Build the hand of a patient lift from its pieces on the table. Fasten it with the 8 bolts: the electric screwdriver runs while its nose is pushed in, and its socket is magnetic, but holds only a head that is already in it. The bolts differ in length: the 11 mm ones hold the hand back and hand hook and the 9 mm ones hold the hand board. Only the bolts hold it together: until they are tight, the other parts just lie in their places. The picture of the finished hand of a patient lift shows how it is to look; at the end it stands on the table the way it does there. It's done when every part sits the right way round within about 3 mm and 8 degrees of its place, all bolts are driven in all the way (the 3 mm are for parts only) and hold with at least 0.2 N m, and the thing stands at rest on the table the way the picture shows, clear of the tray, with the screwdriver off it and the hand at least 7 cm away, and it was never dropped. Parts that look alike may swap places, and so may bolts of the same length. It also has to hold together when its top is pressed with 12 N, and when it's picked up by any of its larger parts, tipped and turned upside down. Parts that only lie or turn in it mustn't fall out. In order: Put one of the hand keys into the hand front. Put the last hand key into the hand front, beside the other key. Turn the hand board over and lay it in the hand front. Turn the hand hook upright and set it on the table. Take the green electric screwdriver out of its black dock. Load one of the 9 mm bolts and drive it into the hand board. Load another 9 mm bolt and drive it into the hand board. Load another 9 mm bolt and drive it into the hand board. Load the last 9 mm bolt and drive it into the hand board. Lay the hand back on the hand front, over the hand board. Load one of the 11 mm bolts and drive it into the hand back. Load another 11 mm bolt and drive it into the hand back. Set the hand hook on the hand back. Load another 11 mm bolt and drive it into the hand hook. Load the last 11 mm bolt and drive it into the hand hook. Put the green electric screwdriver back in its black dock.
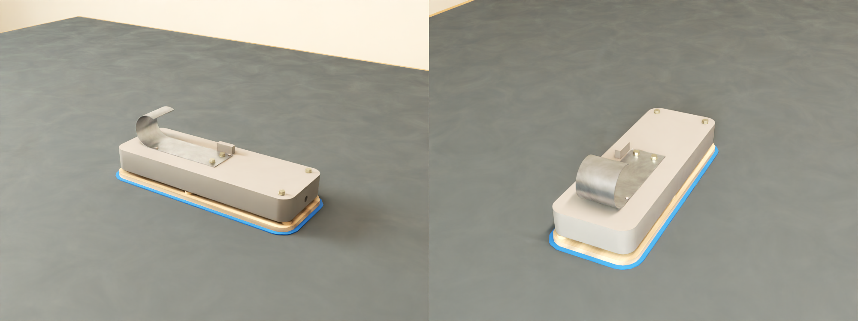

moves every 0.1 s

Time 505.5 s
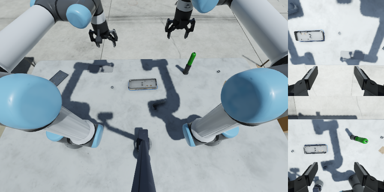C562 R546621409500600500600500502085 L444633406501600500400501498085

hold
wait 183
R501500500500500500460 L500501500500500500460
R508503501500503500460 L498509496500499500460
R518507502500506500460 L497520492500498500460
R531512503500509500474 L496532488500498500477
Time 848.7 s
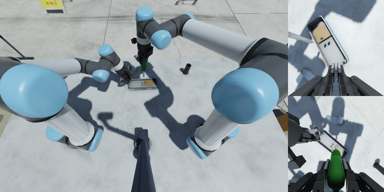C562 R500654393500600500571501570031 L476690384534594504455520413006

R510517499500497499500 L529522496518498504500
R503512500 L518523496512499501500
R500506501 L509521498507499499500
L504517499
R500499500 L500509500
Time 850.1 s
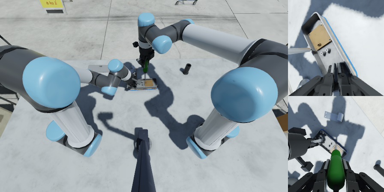C562 R502658393500600500570500571031 L483700383532593519457532416006

hold
hold
hold
hold
hold
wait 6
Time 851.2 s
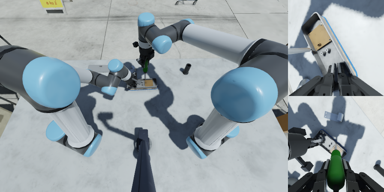C562 R502658393500600500570500571031 L483700383532593519457532416006

hold
hold
hold
hold
hold
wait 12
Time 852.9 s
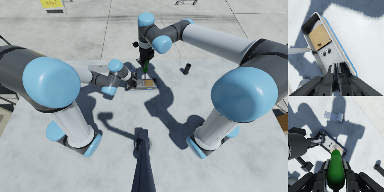C562 R502658393500600500570500571031 L483700383532593519457532416006

hold
hold
hold
hold
hold
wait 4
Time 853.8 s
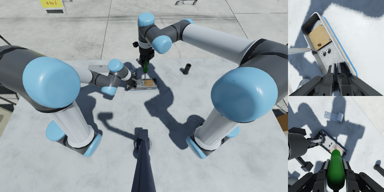C562 R502658393500600500570500571031 L483700383532593519457532416006

hold
hold
hold
hold
hold
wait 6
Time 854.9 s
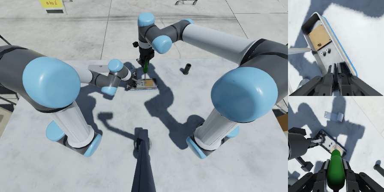C562 R502658393500600500570500571031 L483700383532593519457532416006

R500500500
R501502500
R501504499
R500505499
R499505500
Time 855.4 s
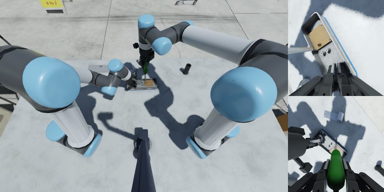C562 R502661393500600500570500571031 L483700383532593519457532416006

R499505501
R499504501
R500503500
R500502500
R501502500
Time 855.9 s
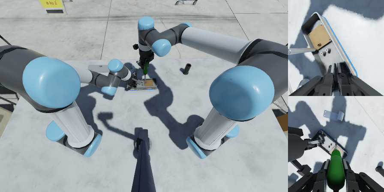C562 R502663393500600500570500571031 L483700383532593519457532416006

R501502500
R500502500
R500502500
R500502499
R500499500
